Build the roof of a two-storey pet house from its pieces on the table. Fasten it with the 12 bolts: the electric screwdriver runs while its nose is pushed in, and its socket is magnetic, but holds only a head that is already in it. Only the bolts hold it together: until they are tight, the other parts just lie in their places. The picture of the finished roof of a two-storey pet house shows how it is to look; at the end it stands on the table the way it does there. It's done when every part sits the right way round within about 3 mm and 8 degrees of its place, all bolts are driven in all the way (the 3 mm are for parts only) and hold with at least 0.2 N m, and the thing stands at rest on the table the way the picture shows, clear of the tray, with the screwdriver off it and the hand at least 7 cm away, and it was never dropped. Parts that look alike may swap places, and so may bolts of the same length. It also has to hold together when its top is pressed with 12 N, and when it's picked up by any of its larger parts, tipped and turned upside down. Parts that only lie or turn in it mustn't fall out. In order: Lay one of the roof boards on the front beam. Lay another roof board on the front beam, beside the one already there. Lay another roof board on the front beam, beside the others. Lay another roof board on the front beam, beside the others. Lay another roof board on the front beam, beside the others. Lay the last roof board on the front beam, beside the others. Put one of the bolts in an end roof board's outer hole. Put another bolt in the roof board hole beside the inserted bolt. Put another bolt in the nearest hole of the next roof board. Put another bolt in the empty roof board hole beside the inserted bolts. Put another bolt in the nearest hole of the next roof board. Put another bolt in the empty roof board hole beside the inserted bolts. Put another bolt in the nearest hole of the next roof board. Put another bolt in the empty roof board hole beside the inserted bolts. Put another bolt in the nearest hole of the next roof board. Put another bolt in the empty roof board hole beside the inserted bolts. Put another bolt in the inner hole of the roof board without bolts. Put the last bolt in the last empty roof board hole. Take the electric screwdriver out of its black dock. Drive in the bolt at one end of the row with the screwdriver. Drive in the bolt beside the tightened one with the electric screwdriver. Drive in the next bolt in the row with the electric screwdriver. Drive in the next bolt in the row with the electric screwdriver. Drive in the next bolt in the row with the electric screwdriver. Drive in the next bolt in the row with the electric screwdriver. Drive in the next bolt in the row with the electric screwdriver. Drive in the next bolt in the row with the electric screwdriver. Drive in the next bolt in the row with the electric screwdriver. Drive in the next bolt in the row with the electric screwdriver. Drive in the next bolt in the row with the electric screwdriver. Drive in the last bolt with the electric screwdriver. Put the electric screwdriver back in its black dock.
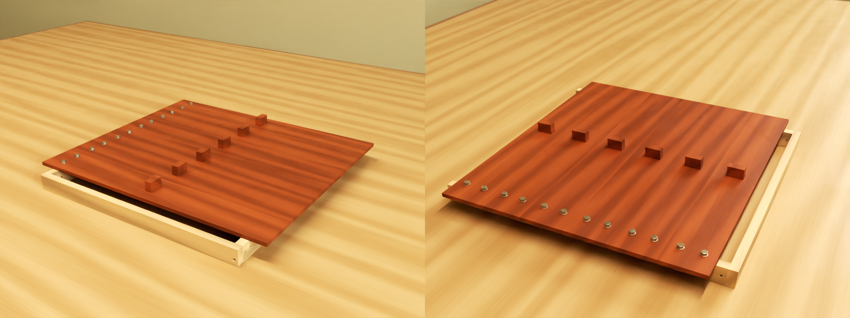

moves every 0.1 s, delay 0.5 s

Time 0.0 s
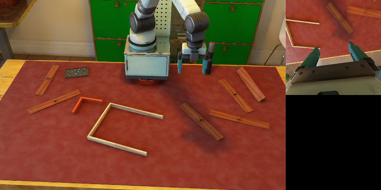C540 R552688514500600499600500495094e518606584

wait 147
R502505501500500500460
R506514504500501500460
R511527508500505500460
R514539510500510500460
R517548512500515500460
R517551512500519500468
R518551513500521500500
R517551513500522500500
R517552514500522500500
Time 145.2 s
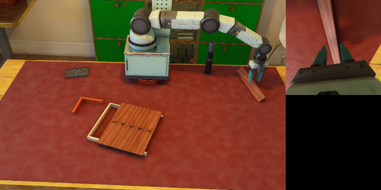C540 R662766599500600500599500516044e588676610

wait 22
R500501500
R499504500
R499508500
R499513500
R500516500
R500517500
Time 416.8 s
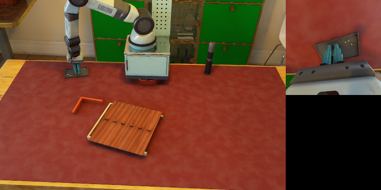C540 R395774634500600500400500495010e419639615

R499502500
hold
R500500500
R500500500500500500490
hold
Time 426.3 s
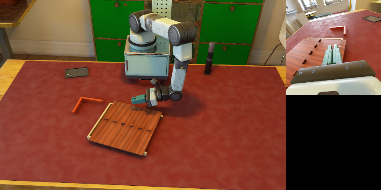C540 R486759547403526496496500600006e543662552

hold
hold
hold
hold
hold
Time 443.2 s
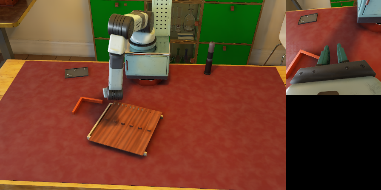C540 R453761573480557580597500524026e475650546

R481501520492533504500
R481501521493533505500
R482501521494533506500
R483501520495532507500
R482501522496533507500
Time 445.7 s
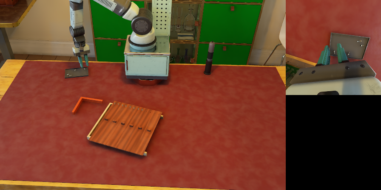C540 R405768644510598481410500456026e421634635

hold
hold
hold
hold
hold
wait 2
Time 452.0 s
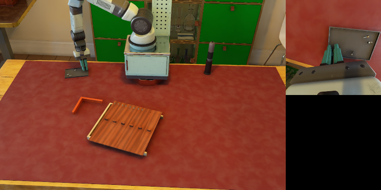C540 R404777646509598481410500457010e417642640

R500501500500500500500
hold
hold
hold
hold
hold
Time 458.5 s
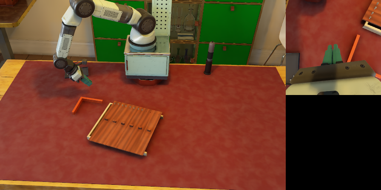C540 R424761587556580522536500407006e428642586

R524495479509468496500
R524494480509468497500
R526494480510467498500
R525494482510467499500
R525495483510468500500
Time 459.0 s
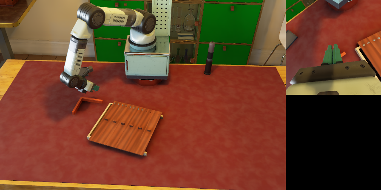C540 R435758573540569560583500444006e441647566

R527495483509467501500
R527495484509468503500
R528495484509468504500
R530495483509467505500
R530495484508467506500
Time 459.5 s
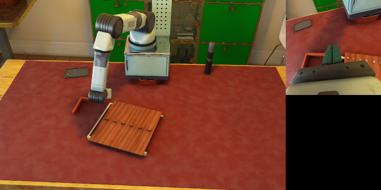C540 R447756564504556583600500495006e464651549

R531496486507468506500
R534497486506467507500e556508503
R535498484505467508500
R538500484504467509500
R540502486503469509500
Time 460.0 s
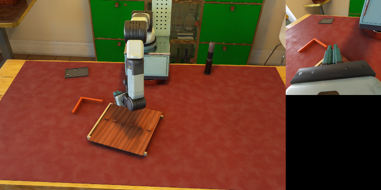C540 R462753555451541577585500553006e494654542

R545508487502471508500
R543516489501477507500
R534522492500485504500
R523526496500491502500
R512524498500495501500
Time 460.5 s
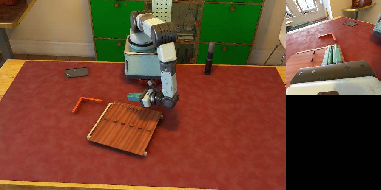C540 R480751547411524538539500592006e525659544

R505519499
R501511500
R500505501
hold
R500500500
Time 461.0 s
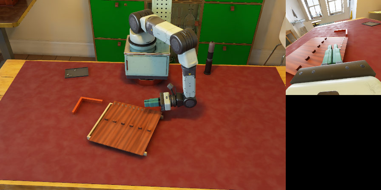C540 R501760542401512498498500600006e547673551

hold
hold
hold
hold
hold
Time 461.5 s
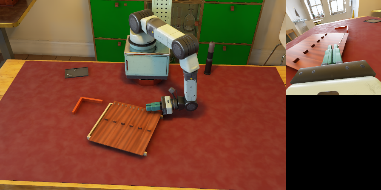C540 R503766542401511496496500600006e548679552

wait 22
R499502500
R499504500
R499504500
R500503500
R500503500
R500503500
hold
R500501500
R500502499
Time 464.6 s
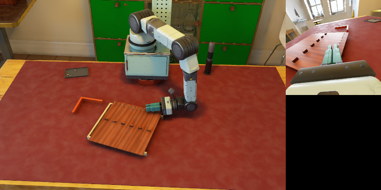C540 R502767542401511496496500600006e548680552

R500503499
hold
hold
hold
hold
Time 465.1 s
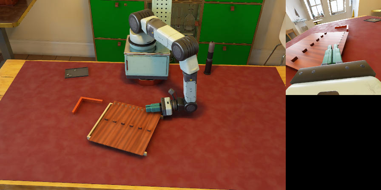C540 R502768542401511496496500600006e548681552

hold
hold
R499501500
R499499500
hold
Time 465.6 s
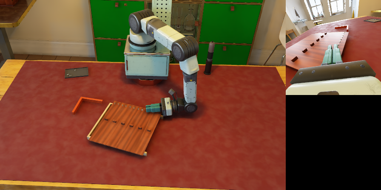C540 R502768542401511496496500600006e548681552

hold
R500501501
R500502501
R500502500
R499503500
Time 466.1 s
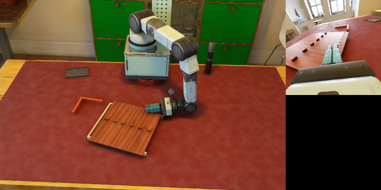C540 R502768542401511496496500600006e548681552

hold
hold
hold
hold
hold
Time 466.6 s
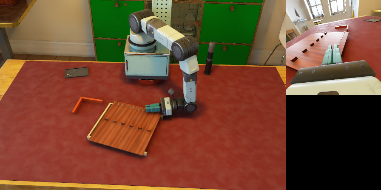C540 R502768542401511496496500600006e548681552

hold
R500501501
R500499501
hold
hold
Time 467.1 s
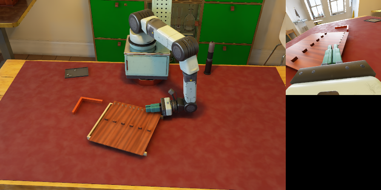C540 R502768542401511496496500600006e548681552

R500501500
R500502500
R500502500
R500503499
hold
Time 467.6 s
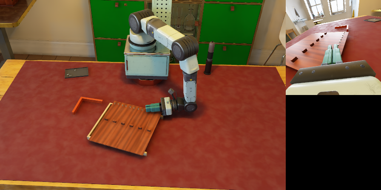C540 R502768542401512496496500600006e548681552

hold
hold
hold
hold
hold
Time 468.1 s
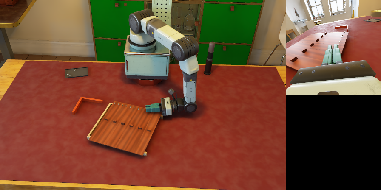C540 R502768542401511496496500600006e548681552

R499501501
R499499501
hold
hold
R500501500
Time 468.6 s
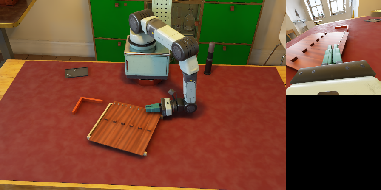C540 R502768542401511496496500600006e548682552

R500502500
R500502500
R500503500
hold
hold
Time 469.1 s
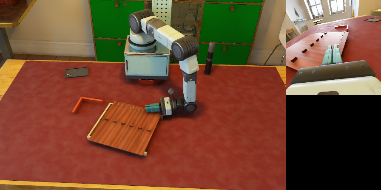C540 R502768542401512496496500600006e548681552

hold
hold
hold
hold
R500502500e496500497
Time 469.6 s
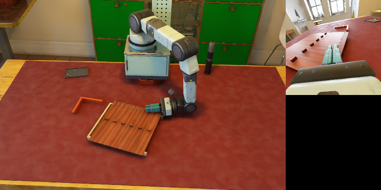C540 R502768542401510496496500600006e548682552

R500501499
R500500499
hold
hold
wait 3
R500501500
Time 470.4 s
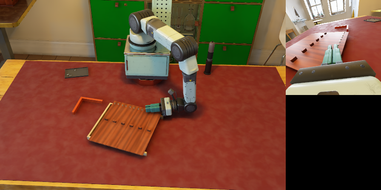C540 R502768542401511496496500600006e547681551

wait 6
R499501500
hold
R500501501
hold
R501501501
R501501500
hold
R501501499
R501501498
R500501498
R499501500
R499501502
hold
R500501501
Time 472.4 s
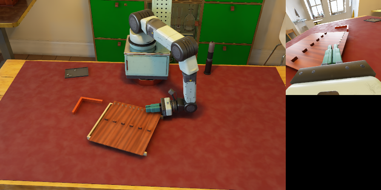C540 R502768541401511496496500600006e548681551

R500502500
hold
R500502500500499500500
hold
hold
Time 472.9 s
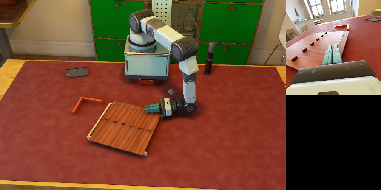C540 R502768541401512495495500600006e547681551

R500501500
R500501500500500500500
hold
hold
hold
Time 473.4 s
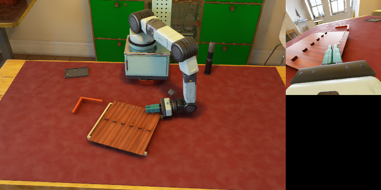C540 R502769541401511495495500600006e548682551

R499501500
R500501501
hold
R501501500
hold
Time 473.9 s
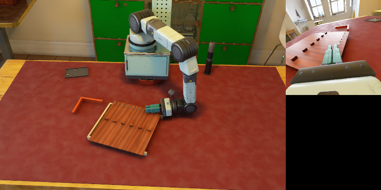C540 R502769541401510495495500600006e548682551

R500501499
hold
hold
R499501499
R498501499
R498501501
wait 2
R498501502
R498501503
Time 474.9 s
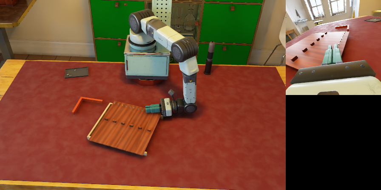C540 R502769541401510495495500600006e548682551

R500501502
R501501501
R502501500
R501501500
hold
